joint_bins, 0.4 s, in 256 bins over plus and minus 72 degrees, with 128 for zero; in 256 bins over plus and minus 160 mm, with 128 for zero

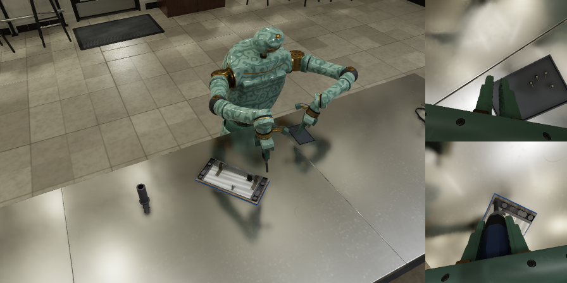R joints 120 32 -80 52 145 -132 -5, 677 -283 208, 1 17 -99, 97 -25 -4, 30. L joints 111 35 -93 109 -99 80 -88, 494 48 65, -11 -38 -92, -70 69 -20, 11. Torso joints 148. Base. Camera 1472 -873 1192, -67 29 -68, 41 91 -2

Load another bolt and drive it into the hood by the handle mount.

128 119 127 101 113 123 110 0 143 126 115 144 119 140 91 22 128 128 128 128
